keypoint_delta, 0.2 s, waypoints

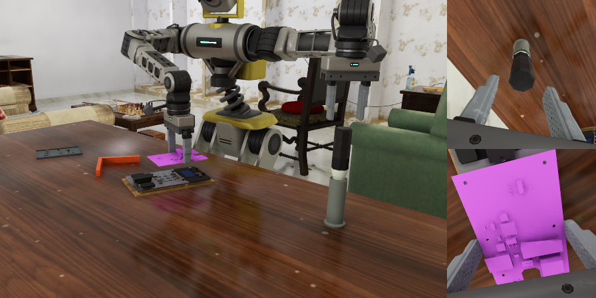R -123 356 1165, 1 100 0, -48 0 88, 99. L 264 176 885, 0 100 0, -100 0 -7, 54. Base. Camera 1194, 0 28 96, 100 -2 0

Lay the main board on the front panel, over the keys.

R504515498495499505505500490 L500500500500500500500500500 B500500500
